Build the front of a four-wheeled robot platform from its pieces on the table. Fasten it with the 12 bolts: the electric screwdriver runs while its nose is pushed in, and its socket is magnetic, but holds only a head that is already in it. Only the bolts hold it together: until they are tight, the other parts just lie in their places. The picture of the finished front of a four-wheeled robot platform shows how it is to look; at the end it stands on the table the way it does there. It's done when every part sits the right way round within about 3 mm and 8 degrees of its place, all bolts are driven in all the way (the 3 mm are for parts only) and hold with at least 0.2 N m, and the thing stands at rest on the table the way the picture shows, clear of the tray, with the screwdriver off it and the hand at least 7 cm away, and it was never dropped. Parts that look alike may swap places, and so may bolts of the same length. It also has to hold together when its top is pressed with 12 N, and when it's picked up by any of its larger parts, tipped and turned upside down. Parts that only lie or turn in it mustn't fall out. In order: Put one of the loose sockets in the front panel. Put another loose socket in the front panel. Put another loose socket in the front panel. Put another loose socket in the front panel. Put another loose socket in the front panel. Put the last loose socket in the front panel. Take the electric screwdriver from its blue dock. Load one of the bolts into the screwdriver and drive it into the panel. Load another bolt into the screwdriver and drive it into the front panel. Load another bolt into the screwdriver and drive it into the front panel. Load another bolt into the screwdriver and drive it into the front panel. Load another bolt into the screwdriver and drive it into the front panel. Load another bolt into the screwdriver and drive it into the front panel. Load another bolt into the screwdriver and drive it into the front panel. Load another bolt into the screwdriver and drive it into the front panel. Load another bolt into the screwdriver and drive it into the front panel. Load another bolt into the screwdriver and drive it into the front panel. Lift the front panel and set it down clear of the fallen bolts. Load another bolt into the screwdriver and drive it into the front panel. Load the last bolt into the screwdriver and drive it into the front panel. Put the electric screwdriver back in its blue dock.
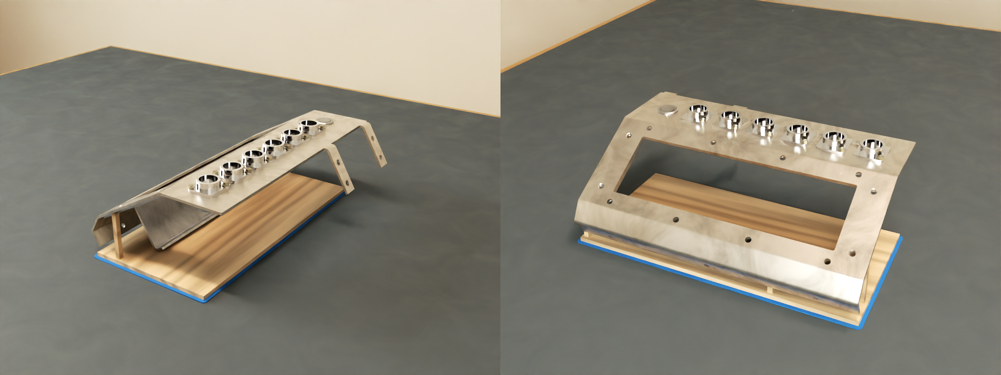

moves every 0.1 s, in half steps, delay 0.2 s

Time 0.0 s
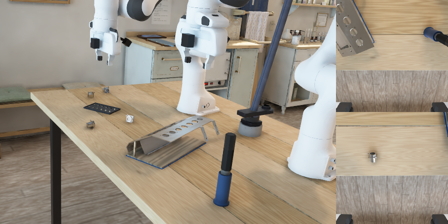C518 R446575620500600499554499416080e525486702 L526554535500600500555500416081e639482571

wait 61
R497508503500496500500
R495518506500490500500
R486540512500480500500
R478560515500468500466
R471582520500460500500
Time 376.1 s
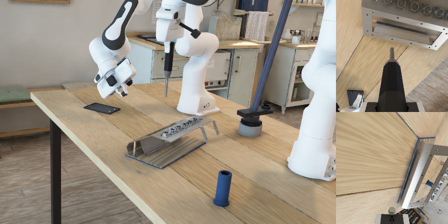C518 R465616660558563448554423467002e500495735 L506556611499600500464500407028e618485575

R533480468538546432500 L476482546
R533480468540542430500 L476482546
R533480468541538429500 L476484546501500499500
R534480469544534426500e486508495 L476484546
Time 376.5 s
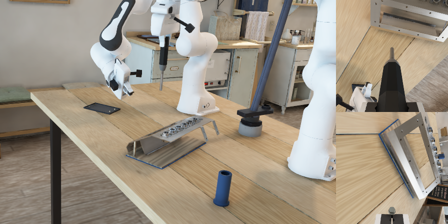C518 R472613654564550442503422437002e499495733 L501553619499600500464500407028e613487576

R535478467544532426500 L478484542
R537478466544528426500 L480486539
R541480462541522432500 L481492532
R549484456529514454500e495502487 L488504522
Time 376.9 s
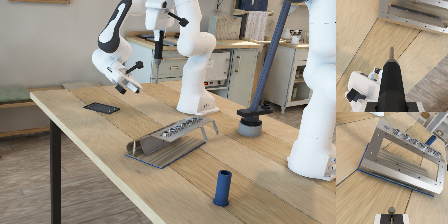C518 R479608647570533437450460423002e497496730 L496550629500600501464501407028e605490578

R555486452515506475500 L493512513
R545490460505502491500 L496514504
R527494473 L499508499
R514498488
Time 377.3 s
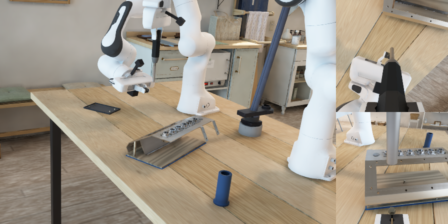C518 R490604637573521435433500426002e497496726 L493551634500600501464501407028e601493579

R504500496
L500498500
R500500500
hold
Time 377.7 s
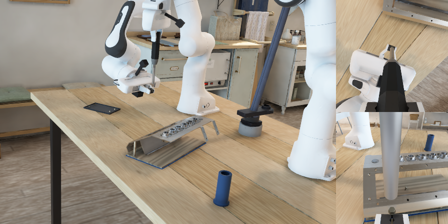C518 R493604634572521435433500426002e497496725 L493552634500600501464501407028e601493579

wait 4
L500502500
L500510500
L500516500
L499520499
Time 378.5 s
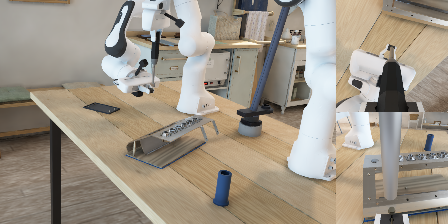C518 R493604634572522435433500426002e497496725 L493552634500600501464501407028e601493579

L499518499
L499512499
hold
L500500500
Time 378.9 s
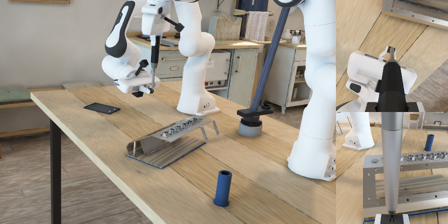C518 R493604634572522435433500426002e497496725 L493556634500600501464501407028e600493579

hold
L500500500
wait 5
L500498500499518501500
L500500500499542501500
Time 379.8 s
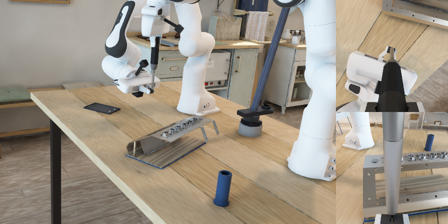C518 R493604634572522435433500426002e497496725 L493557634500600501464501407028e600493579

L500500500500562500500
L500500500500574500500
L499500501499578501500
L499498501500578503500
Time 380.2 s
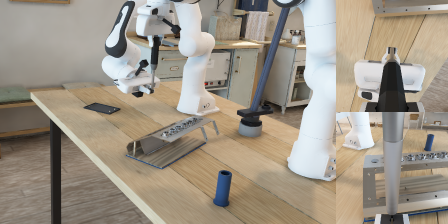C518 R493604634572522435433500426002e497496725 L493557634500600501434501425028e600493579

L500498500501578501500
L499496501501576501500
L499498504500544503500
R500500500 L500498500500472500500
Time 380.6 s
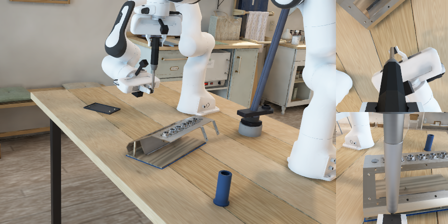C518 R493604634572522434433500426000e497496725 L493557634501600501403501475028e599494578

L500498497
L500498497503486500500
hold
hold
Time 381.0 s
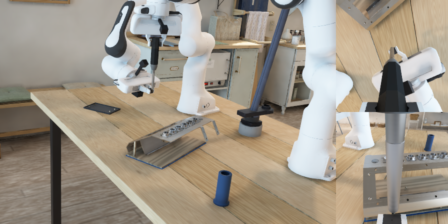C518 R493604634573522435433500426000e497496725 L493557633501600501405501469028e599494578

hold
R500500500500500500514
R500500500500500500510
hold
hold
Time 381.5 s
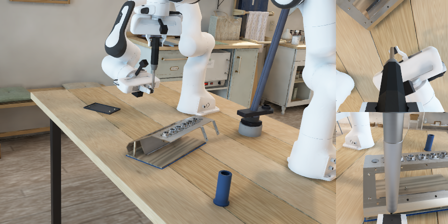C518 R493604634573522435433500426002e497496725 L493557634501600501405501470028e599494578

hold
hold
hold
hold
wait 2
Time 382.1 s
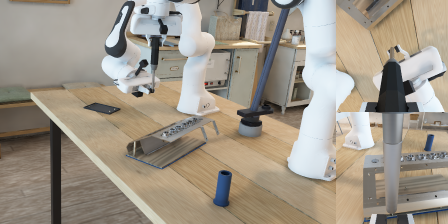C518 R493604634573522435433500426010e497496725 L493557634501600501405501470028e599494578

hold
hold
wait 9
R493500505 L501492499
R485500513500500500508 L503480497
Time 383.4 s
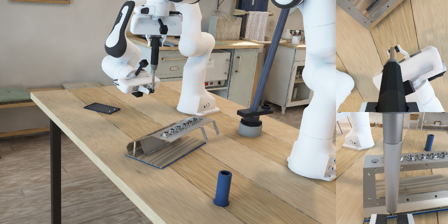C518 R493604634573522435433500426010e497496725 L493557634501600501405501470028e599494578

R467502530502500504500 L515480478
R448506547505500510500 L536496452
R435520562514498524500 L551510430
R426538568524496541500 L559512424499500501500
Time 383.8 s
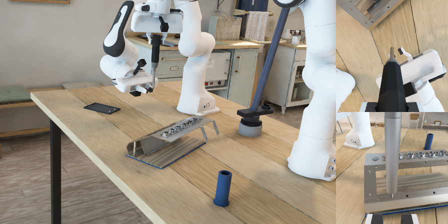C518 R488604638572524435433499426018e498495726 L495555630500600501404501470028e604491576

R426548568532494554500 L560512420
R426552571536492558500 L563514417
R428552575538490559500 L563518414
R428552575539488561500 L560516417
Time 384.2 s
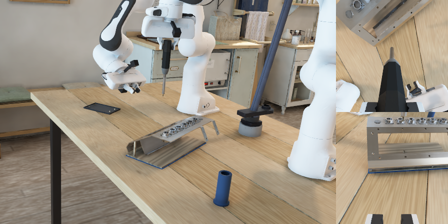C518 R475611651564550442436493424018e504492723 L506557617499600501404500471028e618485575

R430552576542488561500 L560516417
R431554581543486559500 L562516415
R437550578542486555500 L555518426
R443542567537488548500 L542522443
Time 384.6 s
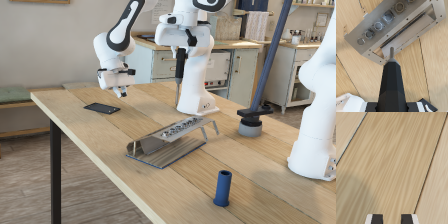C518 R459622667539585464446490417018e509489719 L519562599499600501404500471028e635482576

R451540556534490542500 L529526456
R465548541524492533500 L517528472500500500500
R481556526515494522500 L507526490
R493552513509496511500e451530491 L501516501
